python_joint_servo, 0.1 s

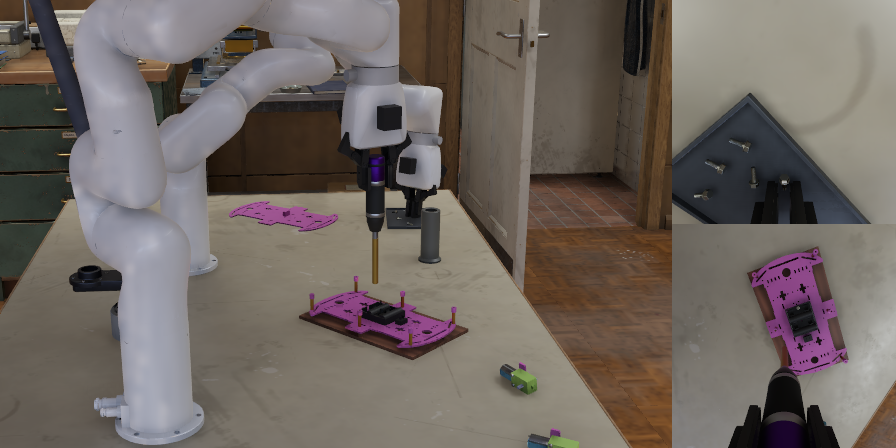R joints 34 -8 5 116 0 73 -75, 400 -58 291, 1 -1 -100, 92 40 0, 31. L joints 1 52 -41 86 37 66 -5, 575 611 30, -11 -11 -99, 71 -70 0, 8. Camera 208 -1636 709, 8 95 -30, 100 -8 0
right.servo_j([0.593, -0.144, 0.083, 2.016, -0.002, 1.271, -1.310])
right.gripper.move(0.031)
left.servo_j([0.015, 0.899, -0.724, 1.501, 0.650, 1.153, -0.093])
left.gripper.move(0.008)

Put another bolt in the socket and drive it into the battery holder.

right.servo_j([0.593, -0.144, 0.083, 2.014, -0.002, 1.273, -1.310])
right.gripper.move(0.019)
left.servo_j([0.015, 0.902, -0.723, 1.503, 0.650, 1.151, -0.094])
left.gripper.move(0.003)
